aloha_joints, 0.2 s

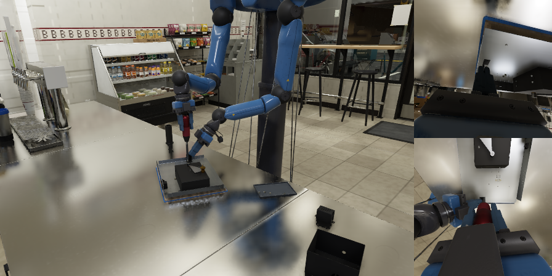R joints -22 19 90 9 -102 -50, 521 -1 197, 4 18 -98, 96 -26 0, 36. L joints -30 -3 84 -5 -41 8, 490 -6 56, 58 -26 -77, 42 91 0, 1. Torso joints 778. Base. Camera 1239 996 597, -60 -72 -35, -76 65 -3
[-0.526, -0.058, 1.462, -0.091, -0.715, 0.141, 0.01, -0.386, 0.332, 1.562, 0.151, -1.786, -0.877, 0.38, 0.778, 0.000, 0.000, 0.000]

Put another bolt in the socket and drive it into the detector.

[-0.525, -0.056, 1.458, -0.089, -0.715, 0.140, 0.00, -0.383, 0.326, 1.570, 0.151, -1.788, -0.880, 0.00, 0.778, 0.000, 0.000, 0.000]
